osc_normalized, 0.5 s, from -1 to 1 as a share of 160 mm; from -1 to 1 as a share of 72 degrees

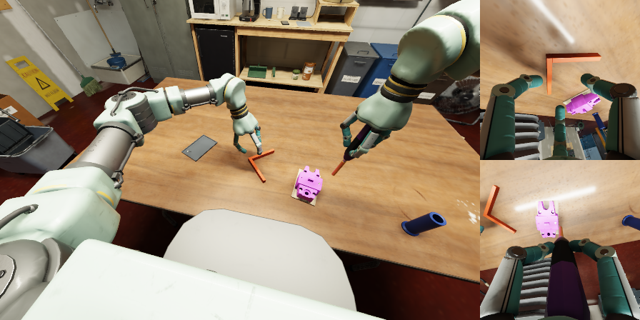R 460 -221 250, 0 0 -100, -70 -72 0, 25, tips 0 -18 145, 20 13 146, -18 10 145. L 545 58 97, -10 -38 -92, 95 -31 3, 67, tips 0 45 147, 34 -20 146, -34 -20 146. Base. Camera 102 15 566, 61 14 -78, 22 -98 0

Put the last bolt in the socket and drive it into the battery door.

[0.000, 0.002, 0.000, 0.000, 0.000, 0.000, 0.85, 0.000, -0.007, 0.006, 0.000, 0.000, 0.000, 0.000, 0.000, 0.006, 0.008, 0.703, -0.021, 0.133, 0.066, 0.315, 0.14, 0.000, -0.062, -0.040, -0.063, 0.034, -0.049, 0.062, 0.034, -0.048, 0.000, 0.000, 0.000]
